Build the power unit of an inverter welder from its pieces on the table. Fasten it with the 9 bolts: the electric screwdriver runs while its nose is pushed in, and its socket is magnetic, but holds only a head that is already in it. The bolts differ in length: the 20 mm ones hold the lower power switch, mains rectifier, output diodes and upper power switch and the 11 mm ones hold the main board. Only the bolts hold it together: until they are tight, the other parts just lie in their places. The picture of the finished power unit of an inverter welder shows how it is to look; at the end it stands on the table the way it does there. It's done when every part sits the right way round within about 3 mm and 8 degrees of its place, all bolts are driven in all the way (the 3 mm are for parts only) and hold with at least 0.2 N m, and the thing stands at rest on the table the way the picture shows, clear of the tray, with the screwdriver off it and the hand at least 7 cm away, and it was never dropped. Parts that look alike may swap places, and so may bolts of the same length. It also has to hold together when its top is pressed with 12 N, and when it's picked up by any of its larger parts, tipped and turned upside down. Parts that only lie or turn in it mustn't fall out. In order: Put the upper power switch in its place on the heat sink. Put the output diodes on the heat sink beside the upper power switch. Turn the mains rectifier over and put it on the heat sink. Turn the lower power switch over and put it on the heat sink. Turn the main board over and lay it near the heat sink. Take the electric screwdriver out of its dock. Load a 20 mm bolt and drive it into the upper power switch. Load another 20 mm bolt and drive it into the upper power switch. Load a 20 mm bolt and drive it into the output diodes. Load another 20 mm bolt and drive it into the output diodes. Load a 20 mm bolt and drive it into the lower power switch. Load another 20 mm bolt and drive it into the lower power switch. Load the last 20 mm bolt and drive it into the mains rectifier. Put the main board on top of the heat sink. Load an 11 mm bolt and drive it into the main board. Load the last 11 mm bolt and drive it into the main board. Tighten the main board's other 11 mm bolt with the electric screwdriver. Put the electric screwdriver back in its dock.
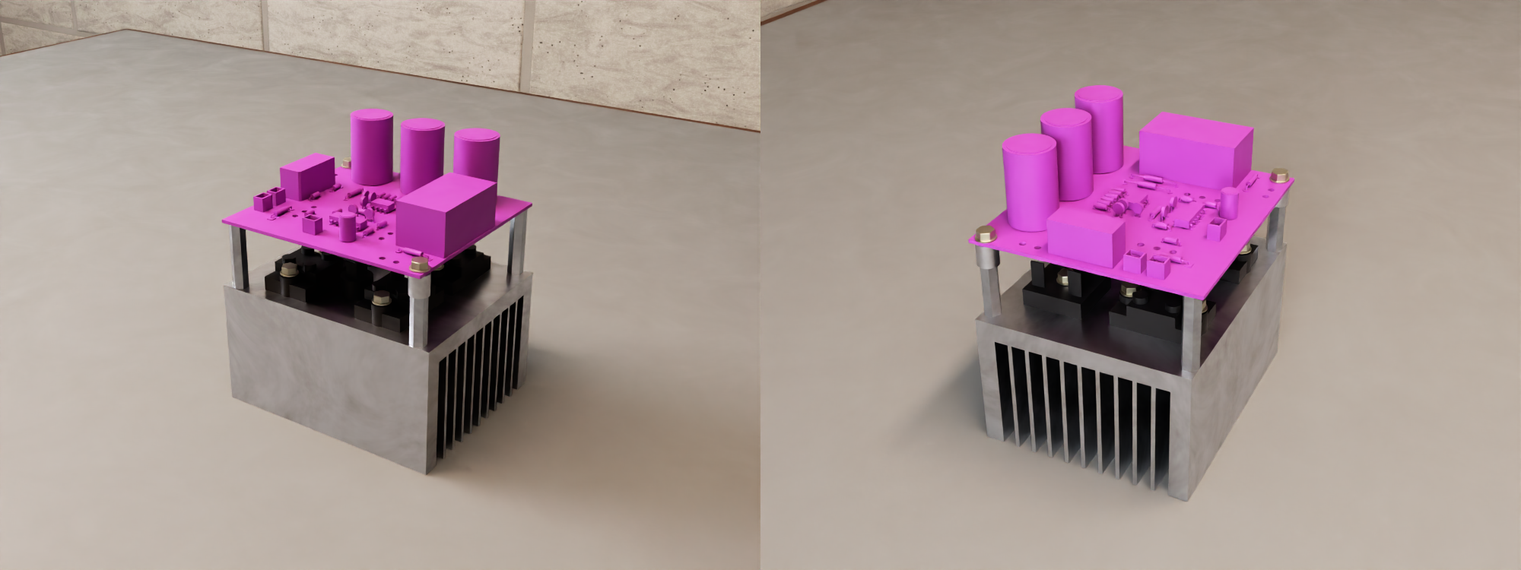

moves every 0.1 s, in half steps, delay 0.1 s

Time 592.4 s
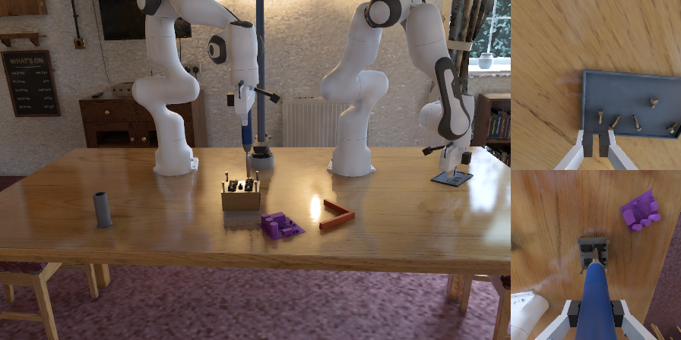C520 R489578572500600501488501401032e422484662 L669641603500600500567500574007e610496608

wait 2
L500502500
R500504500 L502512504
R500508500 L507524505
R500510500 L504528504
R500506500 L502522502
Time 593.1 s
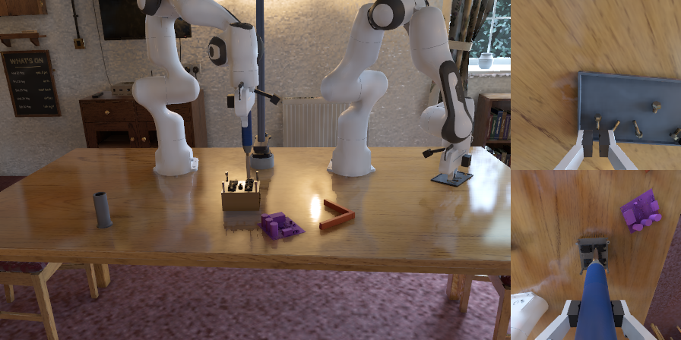C520 R489580572500600501488501401032e422484661 L670645603500600500567500574007e613499604

L500514502
L500508502
L500506500
L500506498
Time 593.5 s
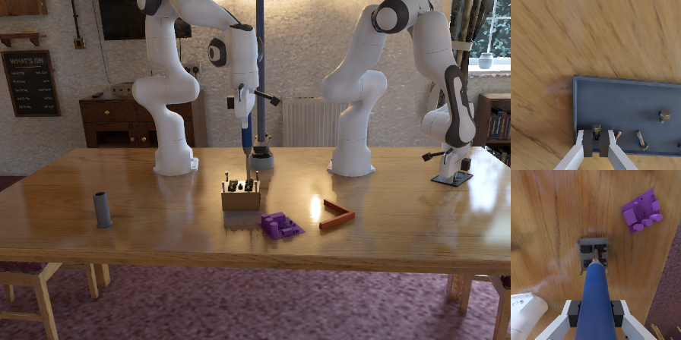C520 R489580572500600501488501401032e422484661 L670647604500600500567500574007e615501603

L500506498
hold
L500502500
hold
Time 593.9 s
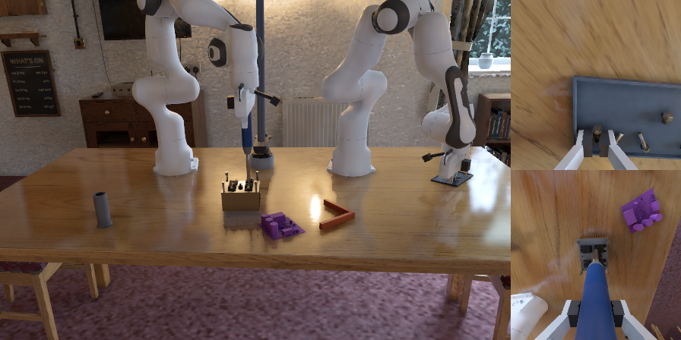C520 R489580572500600501488501401032e422484661 L670647604500600500567500574007e615501602

hold
hold
hold
hold
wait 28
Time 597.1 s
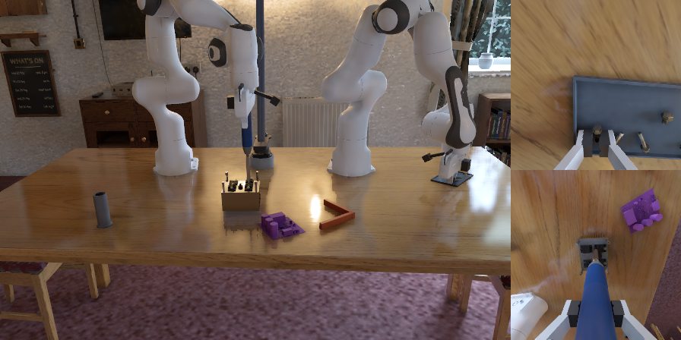C520 R489580572500600501488501401032e422484661 L670647604500600500567500574007e615501602

hold
hold
hold
hold
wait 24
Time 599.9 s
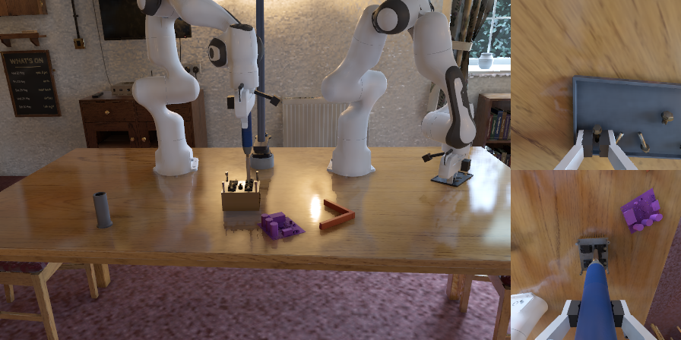C520 R489580572500600501488501401032e422484661 L670647604500600500567500574007e615501602

hold
hold
hold
hold
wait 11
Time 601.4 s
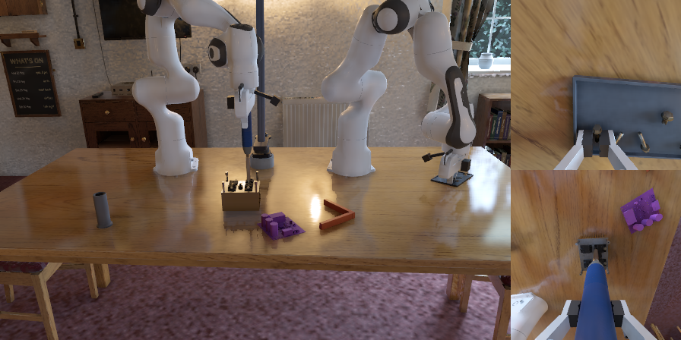C520 R489580572500600501488501401032e422484661 L670647604500600500567500574007e615501602

hold
hold
hold
hold
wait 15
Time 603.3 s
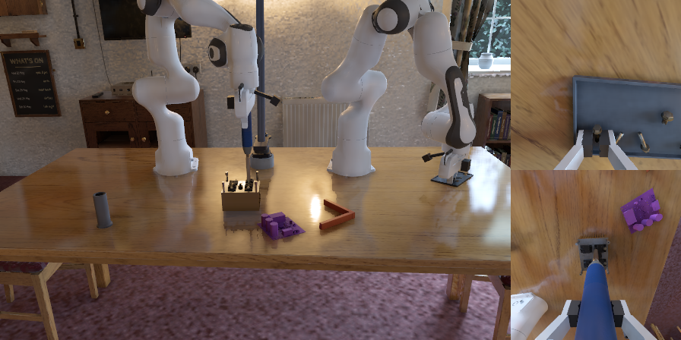C520 R489580572500600501488501401032e422484661 L670647604500600500567500574007e615501602

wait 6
L500500500500500500493
hold
hold
hold
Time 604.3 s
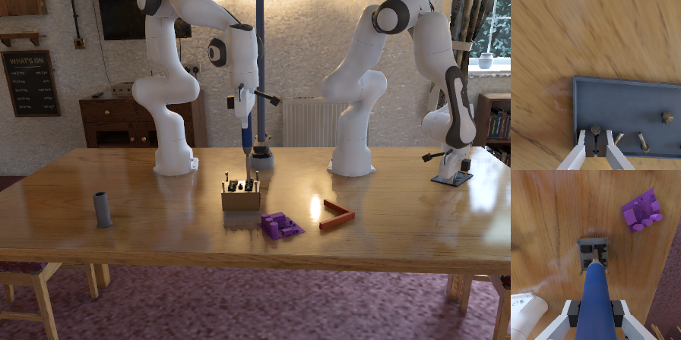C520 R489580572500600501488501401032e422484661 L670647604500600500567500574003e615501602

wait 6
L500498500
L500494500
L500488500
L500478500
L500474500
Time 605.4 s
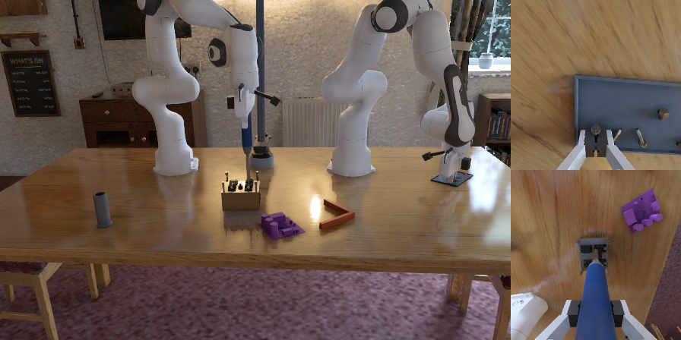C520 R489580572500600501488501401032e422484661 L670644604500600500567500574003e613499604

L500476500
L500486500
L500492500
hold
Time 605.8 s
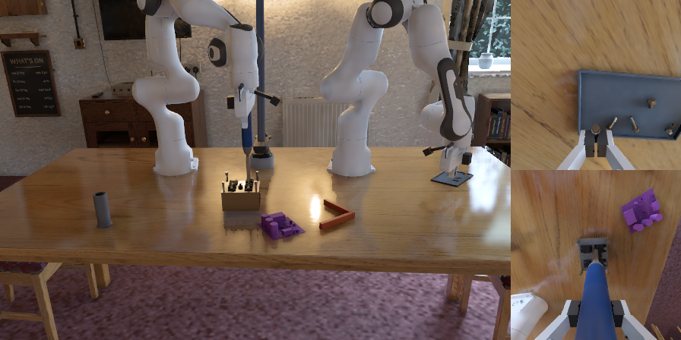C520 R489580572500600501488501401032e422484661 L670641604500600500567500574003e611497607

hold
hold
hold
hold
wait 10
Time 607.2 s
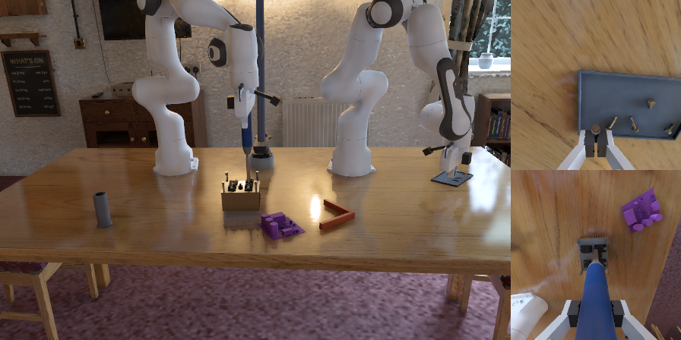C520 R489580572500600501488501401032e422484661 L670641604500600500567500574003e611496608

hold
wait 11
R500502500
R500508500
R500512500
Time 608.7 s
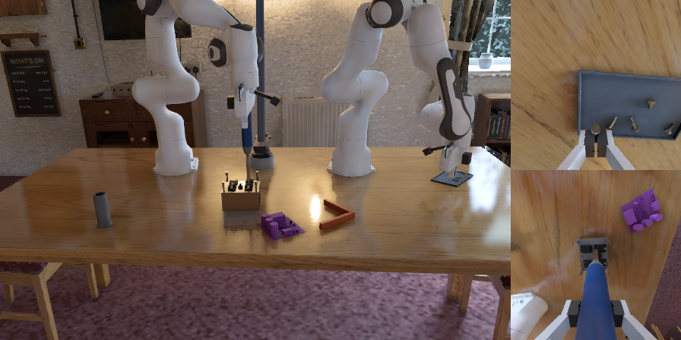C520 R489581572500600501488501401032e422484661 L670641604500600500567500574003e611496608

R500508500
R500504500
R500504500
hold
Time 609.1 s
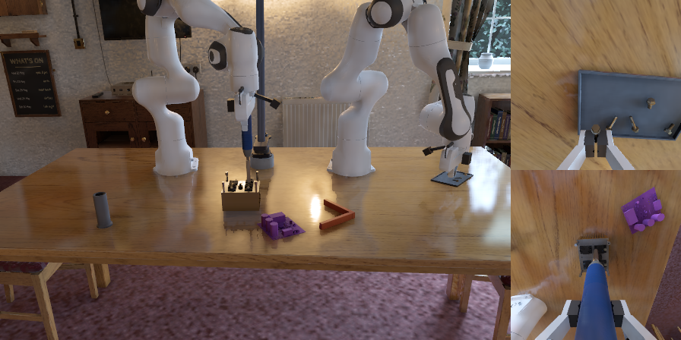C520 R489583572500600501488501401032e422484660 L670641604500600500567500574003e611496608

R500502500
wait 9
R500498502
R500496502
hold
